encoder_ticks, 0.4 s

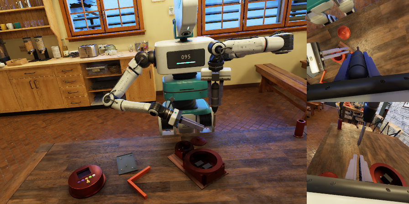R joints 19 46 -60 124 -118 26 -33, 334 46 149, 23 90 -38, 97 -20 13, 7. L joints 105 36 -89 122 105 -92 72, 342 111 292, 0 0 -100, 24 97 0, 36. Torso joints 405. Base. Camera 1256 -121 718, -91 -7 -40, -3 99 -10
2268,2571,1360,3464,702,2339,1669,7,3241,2462,1032,3438,3248,1006,2867,36,405,0,0,2048

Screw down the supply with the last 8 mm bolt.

2422,2723,1346,3497,838,2479,1483,9,3209,2329,999,3259,3199,1029,2726,0,402,0,0,2048
